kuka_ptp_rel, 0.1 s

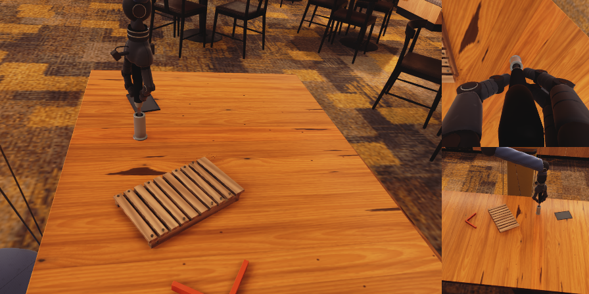R joints 85 -1 -112 99 -67 -8 70, 572 208 170, -1 3 -100, -48 87 3, 17, tips 0 -19 174, 15 23 178, -15 17 176. Torso joints 902. Base. Camera 592 -812 708, 20 79 -58, 98 -18 10

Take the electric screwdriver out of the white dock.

GRIP(2.1)
